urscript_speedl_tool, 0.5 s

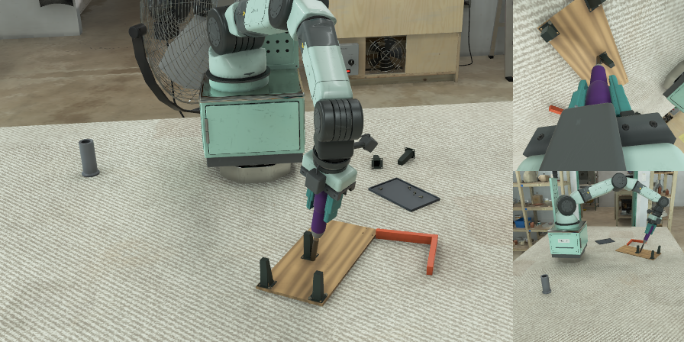R 96 680 1278, -10 94 34, -67 -32 67, 35. Camera 840, -2 42 91, 100 4 0

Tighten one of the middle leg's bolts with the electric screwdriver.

speedl(in_tool([0.004, -0.010, -0.026, -0.12, -0.06, -0.01]), a=5)
rq_move(187)
